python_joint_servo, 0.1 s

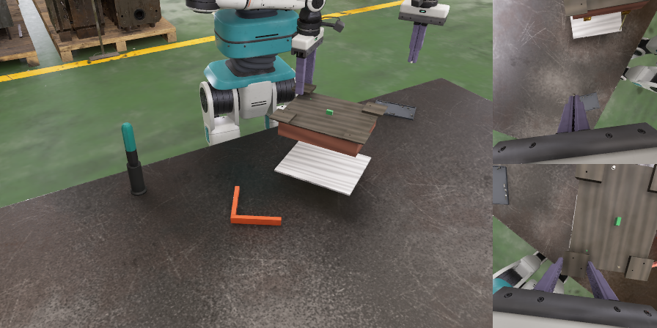R joints 98 8 -98 102 -84 82 52, 360 33 210, 0 0 -100, 65 -76 0, 58. L joints 66 73 -53 110 -92 106 -15, 399 390 263, 0 1 -100, -76 -65 -1, 2. Torso joints 407. Base. Camera 1434 -547 802, -76 28 -59, 34 94 0
right.servo_j([1.706, 0.138, -1.713, 1.779, -1.459, 1.423, 0.913])
right.gripper.move(0.058)
left.servo_j([1.157, 1.277, -0.922, 1.920, -1.605, 1.853, -0.269])
left.gripper.move(0.002)
torso.move(0.407)
base.move(0.000, 0.000, 0.000)

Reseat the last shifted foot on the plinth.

right.servo_j([1.700, 0.139, -1.719, 1.779, -1.468, 1.416, 0.910])
right.gripper.move(0.048)
left.gripper.move(0.000)
